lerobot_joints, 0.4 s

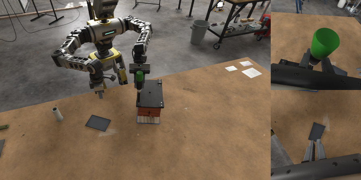R joints 95 42 -81 67 -91 102 -45, 549 -304 271, 0 0 -100, 94 -34 0, 8. L joints 104 -7 -100 42 -86 41 17, 678 -127 354, 64 -47 -61, -59 -81 0, 29. Torso joints 403. Base. Camera 1192 -506 960, -58 40 -71, 57 82 0
{"right_j1.pos": 94.8, "right_j2.pos": 41.8, "right_j3.pos": -81.4, "right_j4.pos": 66.6, "right_j5.pos": -91.1, "right_j6.pos": 102.3, "right_j7.pos": -44.8, "right_grip.pos": 7, "left_j1.pos": 103.9, "left_j2.pos": -6.6, "left_j3.pos": -100.2, "left_j4.pos": 41.6, "left_j5.pos": -85.5, "left_j6.pos": 41.4, "left_j7.pos": 17.3, "left_grip.pos": 26, "t1.pos": 402.5, "forward.pos": 0.0, "left.pos": 0.0, "turn_left.pos": 0.0}

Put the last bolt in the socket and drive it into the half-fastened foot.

{"right_j1.pos": 94.8, "right_j2.pos": 41.8, "right_j3.pos": -81.4, "right_j4.pos": 66.7, "right_j5.pos": -91.1, "right_j6.pos": 102.3, "right_j7.pos": -44.8, "right_grip.pos": 8, "left_j1.pos": 103.7, "left_j2.pos": -6.0, "left_j3.pos": -100.7, "left_j4.pos": 42.9, "left_j5.pos": -86.2, "left_j6.pos": 40.8, "left_j7.pos": 18.4, "left_grip.pos": 0, "t1.pos": 402.6, "forward.pos": 0.0, "left.pos": -0.2, "turn_left.pos": 0.0}
